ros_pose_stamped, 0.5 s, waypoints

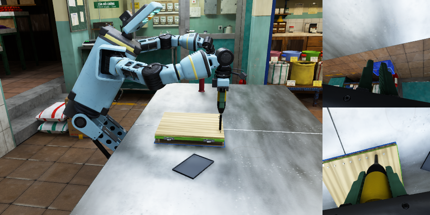R 560 -575 175, 0 -1 -100, -26 -97 1, 37. L 774 294 175, 40 34 -85, -64 77 0, 13. Base. Camera 215 -1663 563, 7 94 -34, 100 -8 -3
right_pose: {position: {x: 0.5605, y: -0.5747, z: 0.1748}, orientation: {x: 0.991, y: -0.132, z: -0.001, w: 0.003}}
right_gripper: {position: 0.0371}
left_pose: {position: {x: 0.7742, y: 0.2937, z: 0.1747}, orientation: {x: -0.325, y: 0.906, z: 0.093, w: 0.256}}
left_gripper: {position: 0.0130}
base: {forward: 0.0000, left: 0.0000, turn_left: 0.000}

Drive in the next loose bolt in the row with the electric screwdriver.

right_pose: {position: {x: 0.5609, y: -0.5750, z: 0.1683}, orientation: {x: 0.991, y: -0.136, z: -0.003, w: 0.003}}
right_gripper: {position: 0.0003}
left_pose: {position: {x: 0.7743, y: 0.2932, z: 0.1743}, orientation: {x: -0.326, y: 0.905, z: 0.091, w: 0.256}}
base: {forward: 0.0000, left: 0.0001, turn_left: 0.000}
